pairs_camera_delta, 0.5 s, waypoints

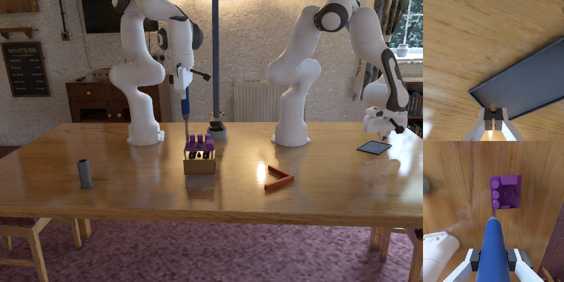R -105 -181 1366, 5 94 34, -11 34 -93, 32. L 771 -15 1575, 3 94 34, -98 10 -17, 3. Camera 585, -4 -94 -34

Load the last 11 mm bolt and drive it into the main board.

R: position x=+0 y=+3 z=+1 rotation rx=+0.6 ry=-0.1 rz=+0.7 grip=-32 | L: rotation rx=+0.0 ry=+0.0 rz=+0.0 grip=-3
